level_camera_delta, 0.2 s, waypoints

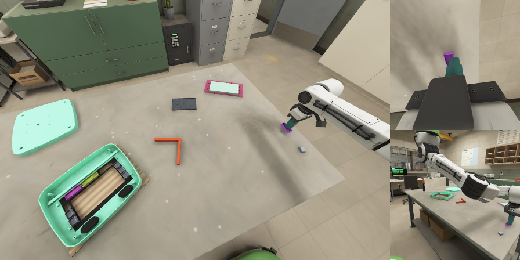R 482 553 397, -1 100 0, 94 0 35, 0. Base. Head -20 56. Camera 1350, 0 83 56, 100 0 0

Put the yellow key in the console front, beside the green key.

R473473494500505499501
